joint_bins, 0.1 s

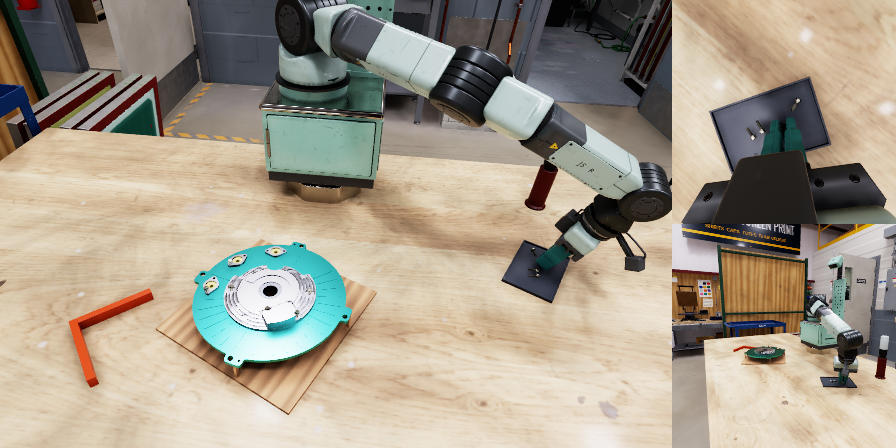R joints -46 91 52 44 -49 83 -152, 246 482 19, -23 -30 -93, -79 61 0, 8. Camera 916 107 600, -78 -6 -62, -11 99 3

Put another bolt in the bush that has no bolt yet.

128 128 128 129 128 128 128 1
